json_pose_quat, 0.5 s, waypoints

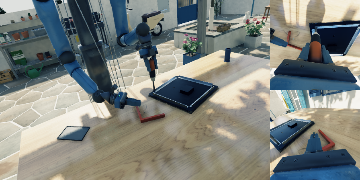R 493 34 837, 62 75 -23, 77 -64 1, 2. L 384 211 949, 23 1 -97, 1 100 1, 38. Base. Camera 1183 -272 1342, -80 35 -49, 47 87 -16
{"right": {"position": [0.493, 0.034, 0.837], "rotation": [0.261, -0.708, -0.337, -0.563], "gripper": 0.002}, "left": {"position": [0.384, 0.211, 0.949], "rotation": [0.115, 0.007, 0.993, 0.005], "gripper": 0.038}, "base": [0.000, 0.000, 0.000]}

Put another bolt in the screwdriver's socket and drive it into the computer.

{"right": {"position": [0.494, 0.034, 0.836], "gripper": 0.004}, "left": {"position": [0.389, 0.205, 0.980], "rotation": [0.121, 0.014, 0.993, 0.005], "gripper": 0.029}}
